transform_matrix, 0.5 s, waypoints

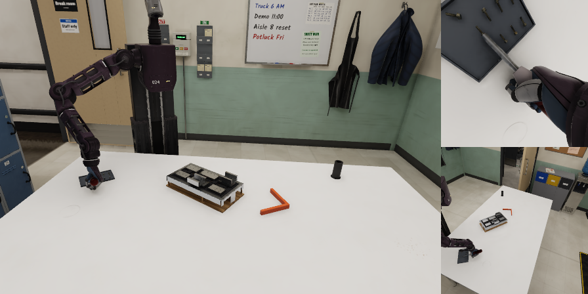R 329 -420 13, 25 -66 -71, 8 75 -66, 0, tips 31 55 85, 16 29 61, 5 27 61, -7 23 58, -17 23 58. Base. Camera 1461 -366 671, -81 43 -41, 46 89 2
matrix: -0.965 0.080 0.249 0.329 -0.107 0.746 -0.657 -0.420 -0.239 -0.661 -0.712 0.013; gripper: 0.000; thumb: 0.031 0.055 0.085; index: 0.016 0.029 0.061; middle: 0.005 0.027 0.061; ring: -0.007 0.023 0.058; little: -0.017 0.023 0.058
base: 0.000 0.000 0.000

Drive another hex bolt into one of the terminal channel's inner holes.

matrix: -0.956 0.054 0.288 0.319 -0.151 0.752 -0.642 -0.412 -0.251 -0.657 -0.711 0.013; thumb: 0.028 0.058 0.083; index: 0.018 0.038 0.044; middle: 0.005 0.036 0.046; ring: -0.009 0.036 0.046; little: -0.019 0.035 0.036
